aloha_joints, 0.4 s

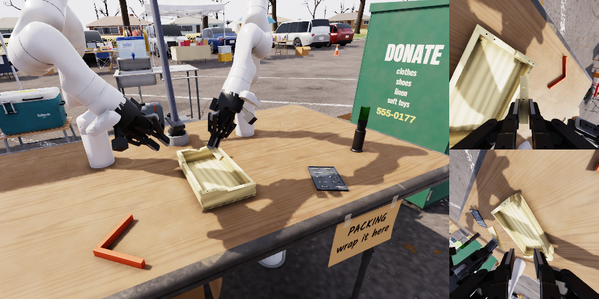R joints 14 28 21 106 -50 71 2, 444 -146 205, -13 61 -78, -55 -70 -46, 32. L joints 15 25 -12 114 -43 28 -18, 448 19 172, 13 -50 -85, 46 -73 50, 13. Camera 1073 -218 460, -83 35 -43, 41 91 -4
[0.263, 0.433, -0.206, 1.986, -0.756, 0.488, -0.319, 0.16, 0.247, 0.491, 0.371, 1.850, -0.872, 1.245, 0.031, 0.37]

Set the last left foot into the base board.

[0.610, 0.458, 0.171, 1.867, -0.605, 0.637, -0.713, 0.00, 0.221, 0.472, 0.455, 1.903, -0.811, 1.250, -0.130, 0.37]
